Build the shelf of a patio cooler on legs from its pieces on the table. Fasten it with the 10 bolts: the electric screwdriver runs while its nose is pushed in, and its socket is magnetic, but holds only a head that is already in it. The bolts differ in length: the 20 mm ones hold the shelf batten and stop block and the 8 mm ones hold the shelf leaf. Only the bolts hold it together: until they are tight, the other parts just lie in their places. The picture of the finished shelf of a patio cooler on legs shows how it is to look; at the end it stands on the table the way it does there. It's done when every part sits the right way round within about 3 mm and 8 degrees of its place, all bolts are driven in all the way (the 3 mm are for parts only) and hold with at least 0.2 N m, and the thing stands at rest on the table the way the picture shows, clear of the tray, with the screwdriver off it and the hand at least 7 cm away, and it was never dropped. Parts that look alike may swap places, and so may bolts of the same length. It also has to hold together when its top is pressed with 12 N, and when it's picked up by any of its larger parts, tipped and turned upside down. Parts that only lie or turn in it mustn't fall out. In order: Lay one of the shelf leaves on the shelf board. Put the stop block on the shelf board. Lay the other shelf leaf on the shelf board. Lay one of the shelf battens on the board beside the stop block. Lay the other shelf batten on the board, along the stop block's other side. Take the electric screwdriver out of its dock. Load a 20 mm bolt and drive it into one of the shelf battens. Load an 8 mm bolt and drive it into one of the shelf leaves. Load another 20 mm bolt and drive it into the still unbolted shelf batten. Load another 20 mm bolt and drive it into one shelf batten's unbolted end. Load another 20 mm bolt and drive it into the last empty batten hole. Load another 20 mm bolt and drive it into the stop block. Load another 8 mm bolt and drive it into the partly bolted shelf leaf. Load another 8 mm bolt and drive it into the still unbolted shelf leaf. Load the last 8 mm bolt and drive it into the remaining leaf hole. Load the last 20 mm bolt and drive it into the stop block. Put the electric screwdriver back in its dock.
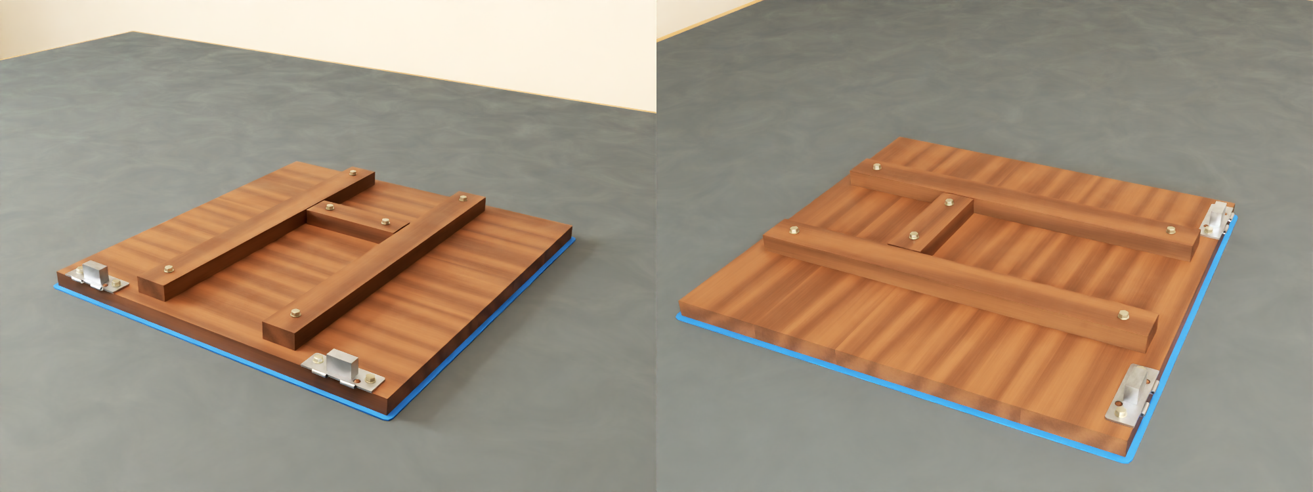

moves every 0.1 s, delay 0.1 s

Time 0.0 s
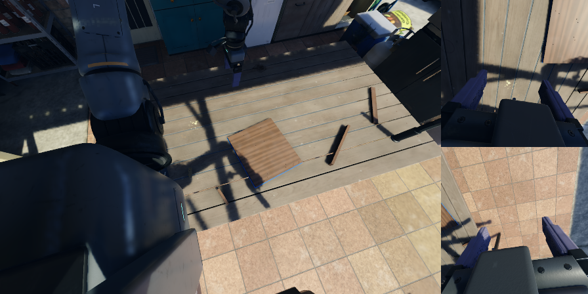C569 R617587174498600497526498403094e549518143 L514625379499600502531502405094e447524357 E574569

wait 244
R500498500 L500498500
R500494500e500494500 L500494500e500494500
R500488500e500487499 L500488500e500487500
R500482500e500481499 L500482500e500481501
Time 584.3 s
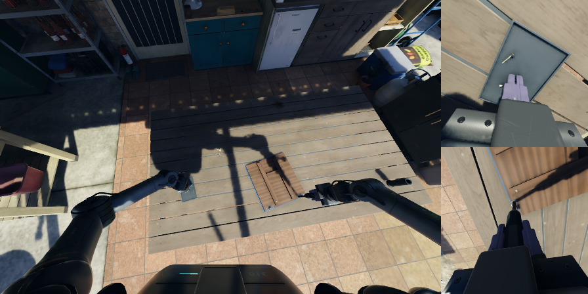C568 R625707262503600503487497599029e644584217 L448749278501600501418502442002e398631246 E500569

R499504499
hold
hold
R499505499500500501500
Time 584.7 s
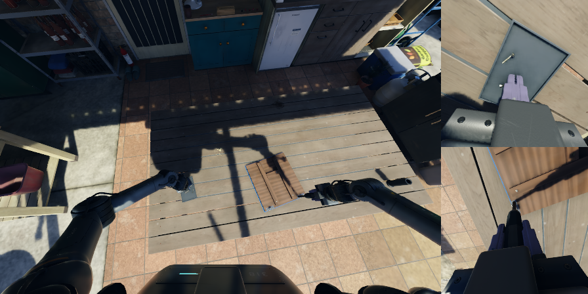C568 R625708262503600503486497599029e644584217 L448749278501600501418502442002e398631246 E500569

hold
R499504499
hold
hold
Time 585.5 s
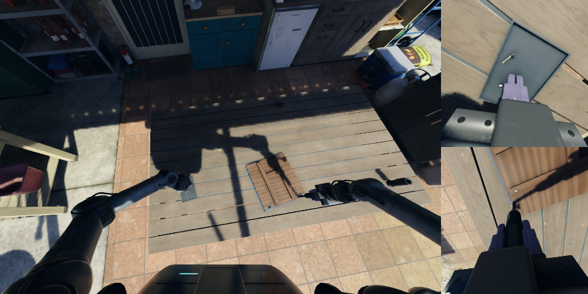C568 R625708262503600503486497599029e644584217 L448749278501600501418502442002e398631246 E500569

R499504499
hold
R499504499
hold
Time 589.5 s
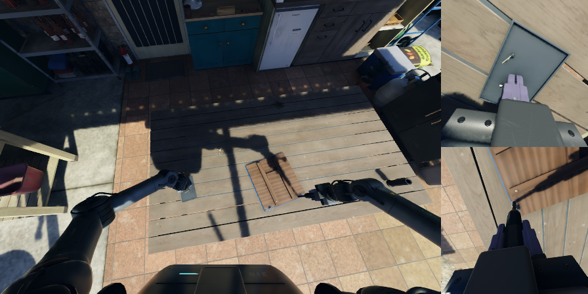C568 R625708262503600503486498599029e644585217 L448749278501600501418502442002e398631246 E500569

R499490499 L500486499
R493481499501501502500 L503479501500494501500
R482474500503503505500 L509479506499483502500
R470476500506505507500 L514485510498474503500
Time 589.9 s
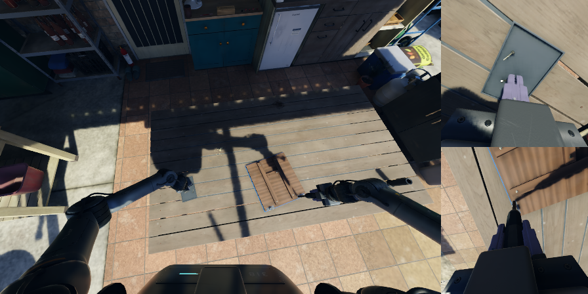C568 R623702261501600504488496599029e646578215 L449742278500600501423501436002e396630245 E500569

R456484499508506510500 L515491512498469504500
R447492498509507512500 L514495511497468504500
R445496499510508512500 L516496510497468503500
R446498500511508511500 L517495511497468503500
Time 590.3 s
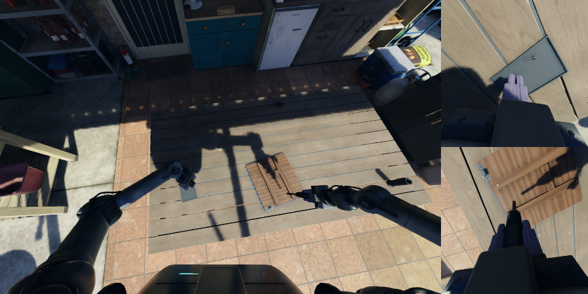C568 R603697261487598518499482598029e646573214 L456738284496600496460495408002e405635247 E500569

R446498500512508511500 L516495511496467503500
R448499500512508511500 L516496512496467502500
R450501500512508511500 L517496512496468502500
R450503500512508510500 L517495511496468502500
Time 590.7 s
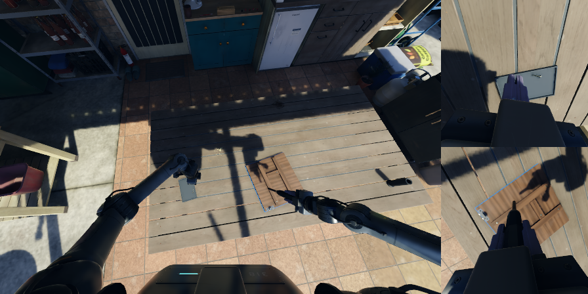C568 R579697261475589537516466593029e645581212 L463736290496599488510489401002e417638250 E500569

R449505499512508510500 L518495512496467501500
R448506499513507509500 L518495512495467500500
R450507499514507508500 L518495512496468499500
R450508499514508508500 L518495513496468499500
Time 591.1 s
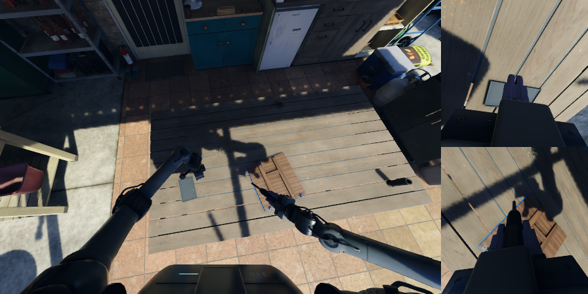C568 R556700261468577556532453582029e638603206 L470734296503598481556482419002e427638253 E500569

R449510497513508508500e463558480 L518495512496468498500
R449511498513508508500 L519494513497468497500
R450512499514507507500 L518496513497468497500
R451513498514507506500 L519496514497467497500
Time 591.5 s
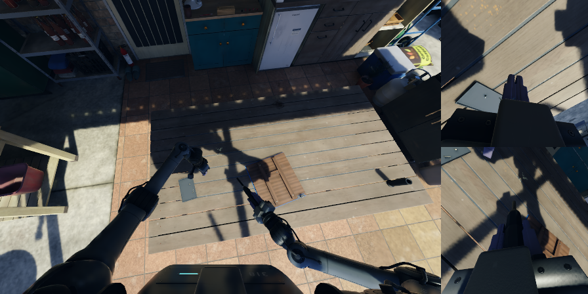C568 R534705261468559574547443567029e620627197 L478732302516597480587476457002e432639253 E500569

R453514498514507506500 L519496514498467496500
R456514501512507505500 L519496514498468496500
R461514506510506504500 L519496514498468496500
R472512512508504503500 L519495516499468496500
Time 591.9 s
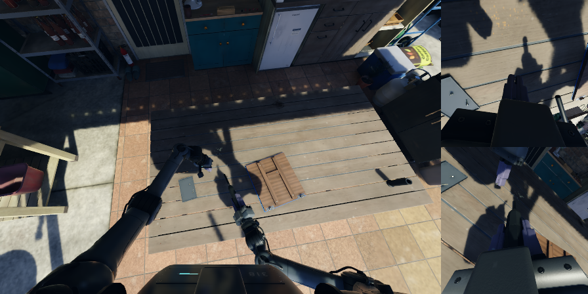C568 R514711261472541587559436549029e595642190 L485730308530595487595471505002e435642248 E500569

R484509514504502501500 L517495515500470496500
R493506512 L514499511501476497500
R498502506 L511505508501485498500
R500500501 L508507504501492499500
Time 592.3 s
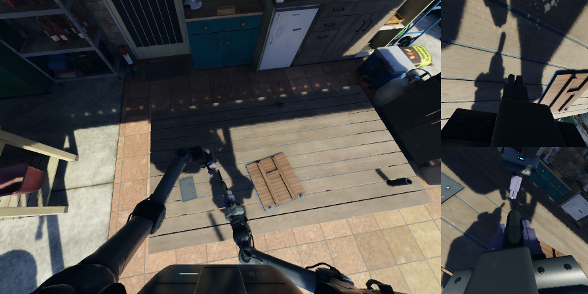C568 R507715267474536590561434544029e588645192 L491729313537593500584466542002e438645242 E500569

L504504502
R500500500501500500500
hold
hold
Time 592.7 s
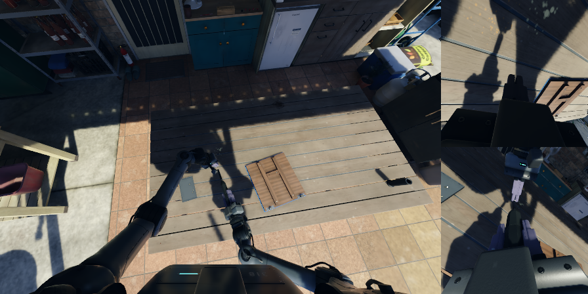C568 R507715267474536590561434544029e587645192 L492731314537593502582466546002e438645241 E500569

hold
hold
hold
hold
R500499500
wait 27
L500500499
L500497494
L500495489
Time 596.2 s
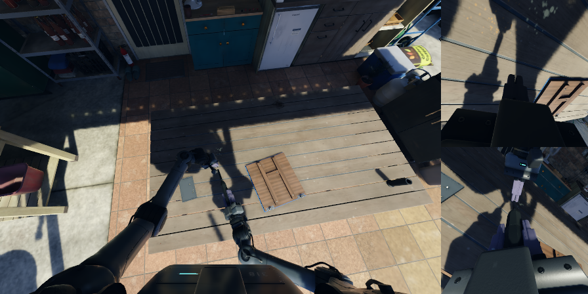C568 R507715267474536590561434544029e587646192 L492730313537593503582466545002e438646240 E500569

L500496490
L500497494
L500497498
hold
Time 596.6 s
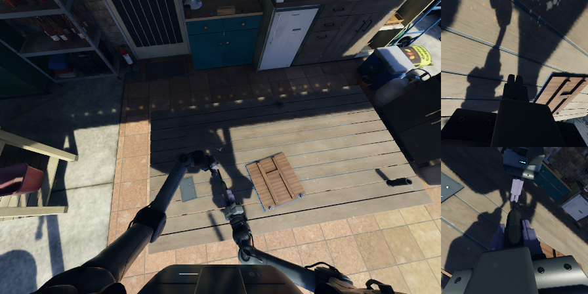C568 R507715267474536590561434544029e587645192 L492729310537593503582466545002e437647236 E500569

L501500500
hold
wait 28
L500501499
hold
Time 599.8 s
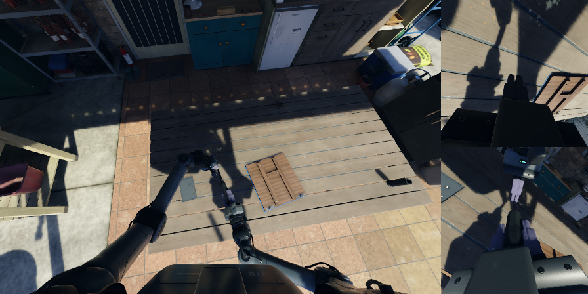C568 R507715267474536590561434544029e587646192 L493729310537593502582466545002e437647236 E500569

L500500499
L501499499
L501499498
L501499496
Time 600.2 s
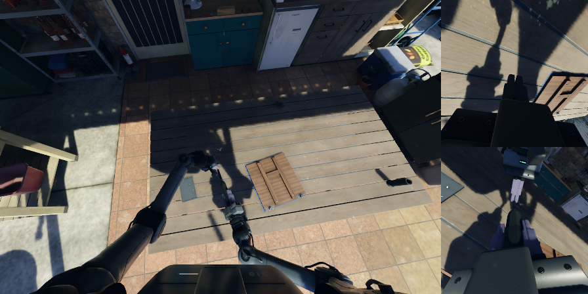C568 R507715267474536590561434544029e587645192 L493729309537593503582466545002e437647236 E500569

L501499495499500499500
L502499496499500499500
hold
R500500503498503508500
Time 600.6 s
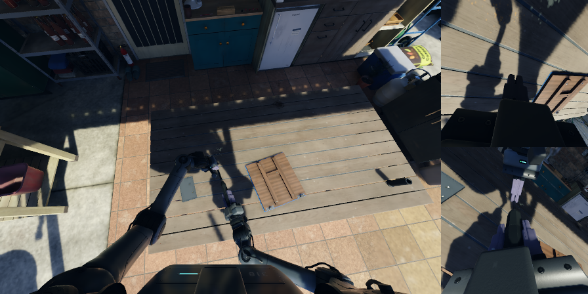C568 R507715266474536590561434544029e588645192 L493728309538593503582465546002e437647235 E500569

R499500503494508520500e498500498
R499500502491512530500
R499500502488515538500
R499500502486516542500
